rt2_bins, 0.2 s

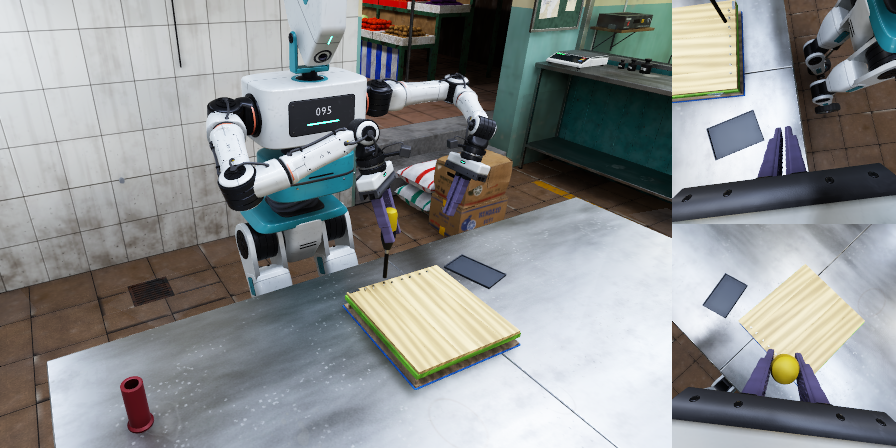R 460 18 961, 27 20 -94, 58 -81 0, 37. L 330 333 889, 1 -34 -94, -100 0 -1, 6. Base. Camera 1297 -650 1555, -75 46 -47, 51 86 2

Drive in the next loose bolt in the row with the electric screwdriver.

0 128 128 128 128 128 128 201 128 128 128 128 128 128 239 128 128 128
